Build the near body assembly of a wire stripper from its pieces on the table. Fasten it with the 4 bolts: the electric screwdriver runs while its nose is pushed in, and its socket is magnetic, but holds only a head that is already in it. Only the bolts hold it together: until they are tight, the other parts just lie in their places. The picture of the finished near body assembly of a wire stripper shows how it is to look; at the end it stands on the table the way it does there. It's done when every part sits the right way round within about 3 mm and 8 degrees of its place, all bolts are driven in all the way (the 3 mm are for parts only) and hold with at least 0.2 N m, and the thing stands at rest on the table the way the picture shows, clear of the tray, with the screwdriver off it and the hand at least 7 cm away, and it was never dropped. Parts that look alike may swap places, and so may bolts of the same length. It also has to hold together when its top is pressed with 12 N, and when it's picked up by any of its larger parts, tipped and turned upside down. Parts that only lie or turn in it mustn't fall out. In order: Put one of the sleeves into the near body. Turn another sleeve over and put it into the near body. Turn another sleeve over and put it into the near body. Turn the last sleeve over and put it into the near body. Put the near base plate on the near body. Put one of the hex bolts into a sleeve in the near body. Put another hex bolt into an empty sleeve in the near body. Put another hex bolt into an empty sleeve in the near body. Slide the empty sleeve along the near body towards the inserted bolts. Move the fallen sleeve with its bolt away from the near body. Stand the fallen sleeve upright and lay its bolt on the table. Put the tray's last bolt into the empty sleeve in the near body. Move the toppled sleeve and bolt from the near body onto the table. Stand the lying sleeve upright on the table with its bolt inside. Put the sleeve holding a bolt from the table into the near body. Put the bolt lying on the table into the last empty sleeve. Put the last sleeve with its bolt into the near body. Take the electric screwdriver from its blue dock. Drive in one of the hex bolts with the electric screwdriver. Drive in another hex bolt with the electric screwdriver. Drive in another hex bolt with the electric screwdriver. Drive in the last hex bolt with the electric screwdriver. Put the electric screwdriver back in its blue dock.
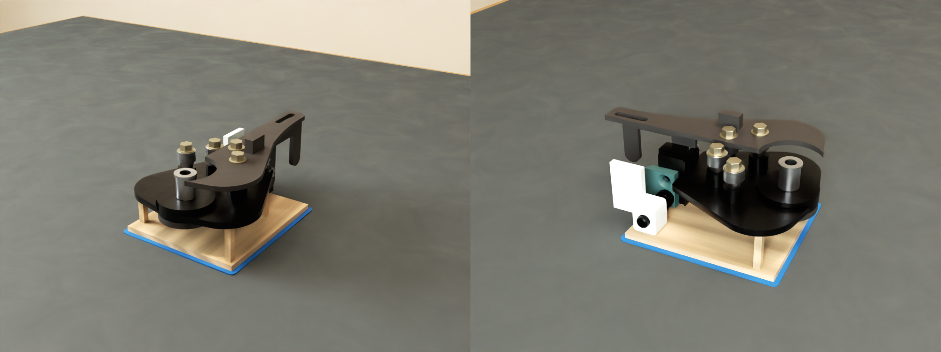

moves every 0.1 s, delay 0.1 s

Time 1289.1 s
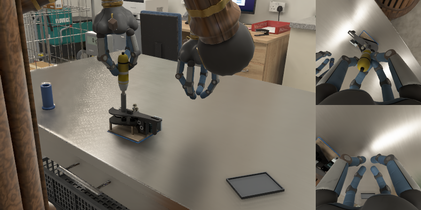C522 R533596514500600499588500453028t500476679i523500679m500523679r476500679e533536410 L473571491509600498436504423003t500520677i510478670m490498667r490511673e371529462

hold
Lm510510494
Li481521490
hold
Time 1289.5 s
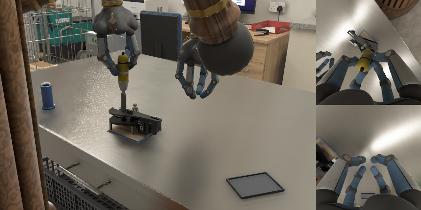C522 R533596514500600499588500453028t500476679i523500679m500523679r476500679e533536410 L473570491509600498436504423003t500520678i510478670m490498667r490511673e371528462

Li481521489r523489484
Lt500477486
hold
hold
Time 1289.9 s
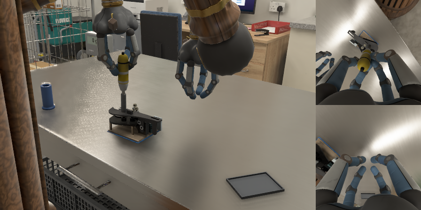C522 R533596514500600499588500453028t500476679i523500679m500523679r476500679e533536410 L473570491509600498436504423002t500520678i510478670m490498667r490511673e371528462

Lm510511493
hold
hold
hold
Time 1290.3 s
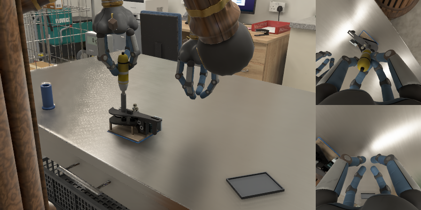C522 R533596514500600499588500453028t500476679i523500679m500523679r476500679e533536410 L473570491509600498436504423002t500520678i510478670m490498667r490511673e371528462

hold
hold
hold
hold
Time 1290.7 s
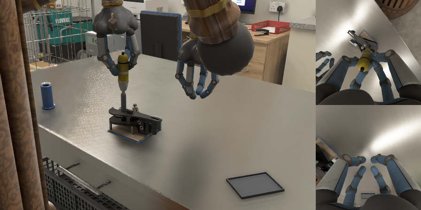C522 R533596514500600499588500453028t500476679i523500679m500523679r476500679e533536410 L473570491509600498436504423002t500520678i510478670m490498667r490511673e371528462

hold
L500497498
hold
hold
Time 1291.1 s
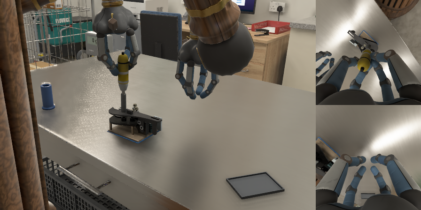C522 R533596514500600499588500453028t500476679i523500679m500523679r476500679e533536410 L473570491509600498436504423002t500520678i510478670m490498667r490511673e371528462

hold
hold
hold
hold
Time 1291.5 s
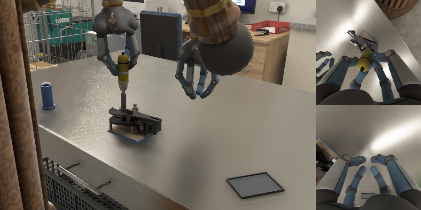C522 R533596514500600499588500453028t500476679i523500679m500523679r476500679e533536410 L473570491509600498436504423002t500520678i510478670m490498667r490511673e371528462

Li481520489
hold
hold
hold
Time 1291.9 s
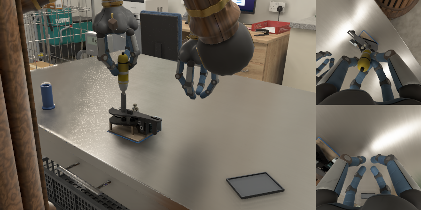C522 R533596514500600499588500453028t500476679i523500679m500523679r476500679e533536410 L473570491509600498436504423002t500520678i510478670m490498667r490511673e371528462

hold
hold
hold
hold
